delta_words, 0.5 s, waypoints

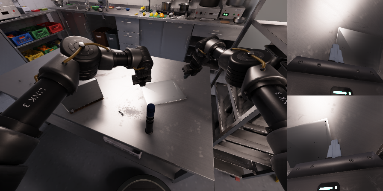R 308 490 647, -8 94 34, 97 0 25, 0. L -18 490 566, -6 87 49, 98 -5 21, 0. Base. Camera 1366, 0 73 68, 100 0 0

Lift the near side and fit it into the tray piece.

R left 1 down 35 away 1 tipaway 0 L down 35 tipaway 0 B500500500
